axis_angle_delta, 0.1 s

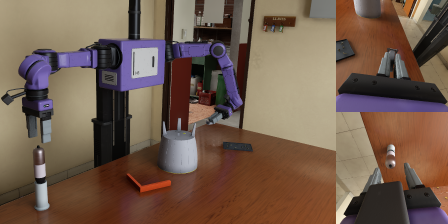R 348 -739 253, 0 0 -100, 100 2 0, 62. L 355 334 87, -18 -89 -41, -98 19 2, 15. Base. Camera 1288 -1297 619, -59 77 -26, 79 62 4

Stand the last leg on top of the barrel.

right position: 0.0 0.0 0.0
left position: 0.1 -0.8 1.9; rotation: -0.20 0.08 -0.98 12.9; gripper: 1.2
